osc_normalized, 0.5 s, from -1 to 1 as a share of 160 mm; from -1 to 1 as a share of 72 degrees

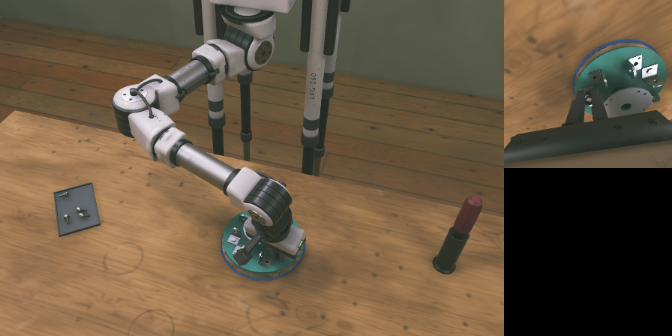R 670 210 48, -24 5 -97, -23 -97 1, 14. Base. Camera 1236 345 869, -68 -23 -70, -31 95 -1

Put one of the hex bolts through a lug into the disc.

[0.015, -0.013, -0.016, 0.039, 0.111, -0.136, 1.00, 0.000, 0.000, 0.000]
